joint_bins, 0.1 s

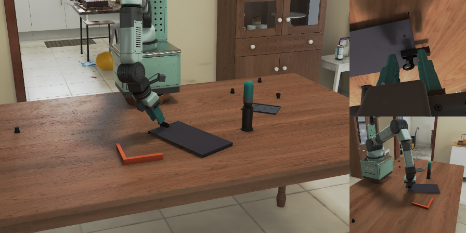R joints 17 56 -1 109 36 42 18, 379 -66 59, -20 46 -87, -93 -38 1, 30. Camera 1975 -529 685, -89 30 -35, 32 95 -1

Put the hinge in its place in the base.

121 123 126 136 129 114 131 81
